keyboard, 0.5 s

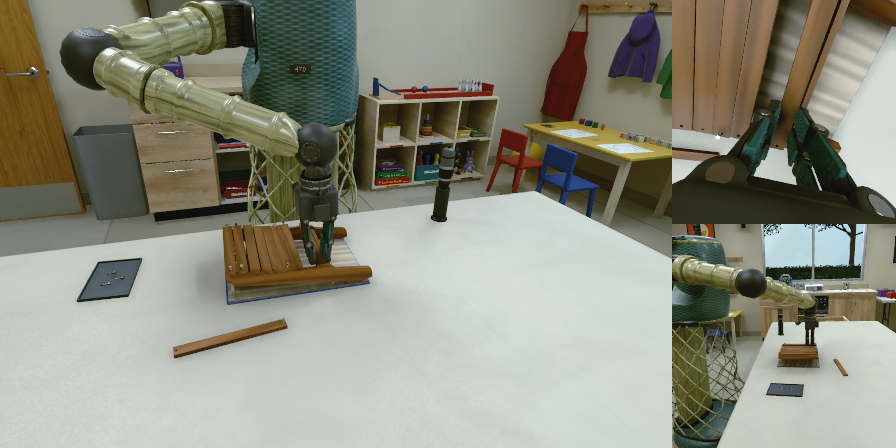R -32 446 762, 2 100 1, 96 -2 27, 20. Base. Camera 517, 1 45 89, 100 -2 0

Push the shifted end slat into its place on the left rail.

> d1 r1 w1 q1 z14
